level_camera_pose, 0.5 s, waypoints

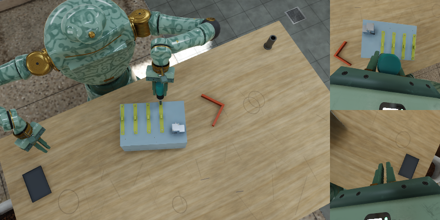R -516 1172 218, 33 87 -35, -45 -18 -88, 9. L -24 1081 442, -4 89 -46, -100 0 9, 33. Base. Camera 1384, 0 95 32, 100 0 0
R371793305533587465455482412009 L494770360496589454400500509033 B500500500

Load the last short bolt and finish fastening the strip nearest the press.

L494771361497589454400501508000
